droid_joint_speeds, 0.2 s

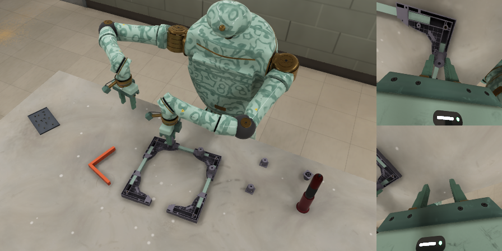R joints 117 76 -94 127 -122 115 23, 428 -333 123, 0 0 -100, -17 -98 0, 50. L joints 90 -5 -77 82 117 -126 43, 478 -98 55, 0 -1 -100, -100 -9 1, 26. Torso joints 178. Base. Camera 1241 361 1134, -60 -30 -74, -44 90 0

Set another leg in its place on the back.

[0.00, 0.00, 0.00, 0.00, 0.00, 0.00, 0.00, 0.54, -0.03, 0.00, -0.02, -0.01, -0.02, 0.01, -0.01, 0.86, 0.000, 0.000, 0.000, 0.00]
